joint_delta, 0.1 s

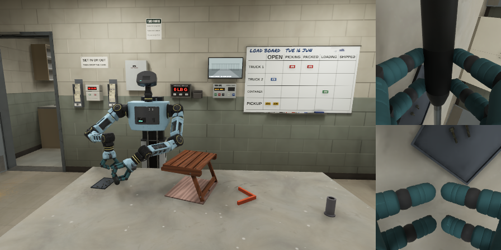R joints 37 40 -51 107 53 -99 109, 437 -184 60, 0 0 -100, 50 -87 0, 4, tips 19 -10 109, 19 10 109, -19 10 109, -19 -10 109. L joints 39 5 -40 65 58 -47 142, 614 -75 88, 40 -71 -58, 29 -50 82, 22, tips 19 19 130, 19 -19 130, -19 -19 130, -19 19 130. Torso joints 690. Base. Camera 1825 425 625, -98 -6 -18, -6 100 0

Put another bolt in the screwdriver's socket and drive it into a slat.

R502499499499501500495499t500500500i500500500m500500500r500499500 L496507499514494498504485t500478491i499536478m499537477r499465480 B500500500
